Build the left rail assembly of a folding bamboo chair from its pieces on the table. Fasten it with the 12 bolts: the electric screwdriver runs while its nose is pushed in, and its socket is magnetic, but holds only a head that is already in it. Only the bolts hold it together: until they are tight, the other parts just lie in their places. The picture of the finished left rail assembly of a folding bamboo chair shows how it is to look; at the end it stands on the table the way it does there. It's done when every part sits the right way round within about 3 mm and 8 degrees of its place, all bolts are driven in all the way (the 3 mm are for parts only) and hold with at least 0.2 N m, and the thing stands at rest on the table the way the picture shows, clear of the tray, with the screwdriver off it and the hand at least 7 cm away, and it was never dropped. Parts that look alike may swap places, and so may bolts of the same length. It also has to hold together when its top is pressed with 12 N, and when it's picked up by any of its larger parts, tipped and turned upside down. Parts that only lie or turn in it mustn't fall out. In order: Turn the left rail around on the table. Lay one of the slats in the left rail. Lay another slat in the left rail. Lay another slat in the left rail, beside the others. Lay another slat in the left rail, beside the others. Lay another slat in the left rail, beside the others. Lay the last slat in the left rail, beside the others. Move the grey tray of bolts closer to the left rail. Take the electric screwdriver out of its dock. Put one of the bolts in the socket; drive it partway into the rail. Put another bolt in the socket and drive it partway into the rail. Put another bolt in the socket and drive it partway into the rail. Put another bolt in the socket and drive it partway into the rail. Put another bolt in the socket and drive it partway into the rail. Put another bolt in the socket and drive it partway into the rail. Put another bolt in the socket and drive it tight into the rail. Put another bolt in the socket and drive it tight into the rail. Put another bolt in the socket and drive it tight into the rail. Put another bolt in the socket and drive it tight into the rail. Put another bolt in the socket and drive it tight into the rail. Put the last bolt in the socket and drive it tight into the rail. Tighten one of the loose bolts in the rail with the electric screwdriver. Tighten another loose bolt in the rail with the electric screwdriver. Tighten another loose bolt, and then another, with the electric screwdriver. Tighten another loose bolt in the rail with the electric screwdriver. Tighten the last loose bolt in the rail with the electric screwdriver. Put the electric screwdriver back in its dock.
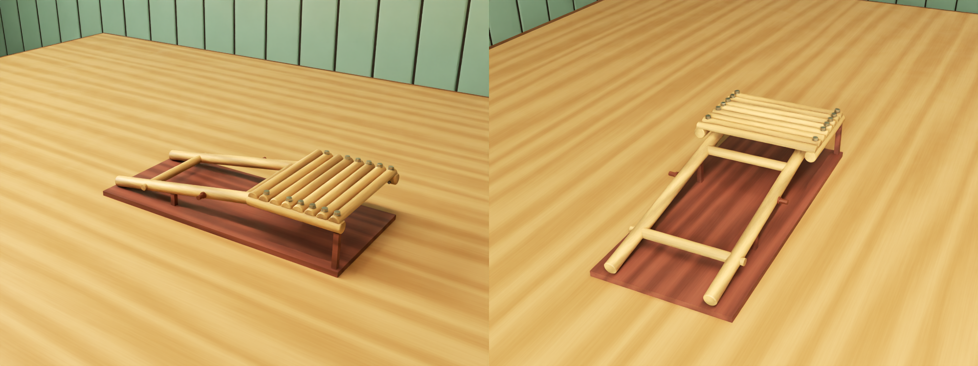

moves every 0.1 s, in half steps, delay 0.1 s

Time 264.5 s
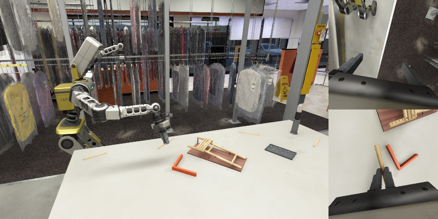C520 R506636479532592478570461440010e419585474 L398558702500600500474500597110e332528689

R528500518494486500500
R516502510496492500500
hold
hold
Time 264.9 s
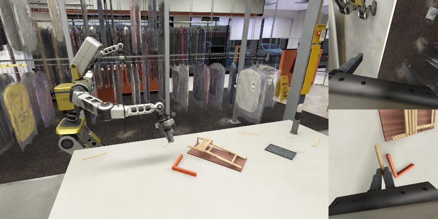C520 R510636482533591476574459447010e422585477 L398558702500600500474500597110e332528689

R500500500
hold
B501500500
B508500500
